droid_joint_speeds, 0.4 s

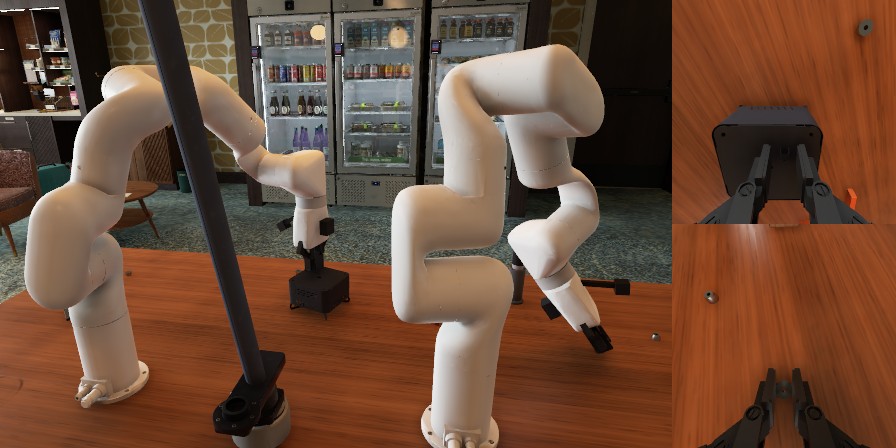R joints 16 9 -53 151 -78 27 -43, 325 -617 43, -11 -60 -79, -98 17 0, 17. L joints 79 19 -43 119 18 48 95, 454 21 114, 0 -1 -100, 94 -35 0, 26. Camera -569 -264 582, 92 20 -33, 21 -98 -2

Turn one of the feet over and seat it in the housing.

[0.15, -0.57, 0.15, 0.05, 0.76, 0.62, -0.68, 0.92, 0.00, -0.37, -0.02, 0.19, 0.00, -0.08, -0.15, 0.70]
